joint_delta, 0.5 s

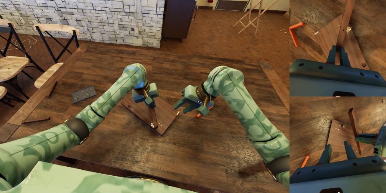R joints 39 27 -36 110 103 -121 94, 429 -99 945, 0 42 -91, 1 91 42, 40. L joints 38 9 -36 92 85 -122 103, 462 31 890, 0 -35 -94, -28 90 -34, 13. Torso joints 367. Base. Camera 129 12 1396, 60 10 -79, 16 -99 0

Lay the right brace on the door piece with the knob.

R531561375507479368612500 L597402425203312562533487 B500500500
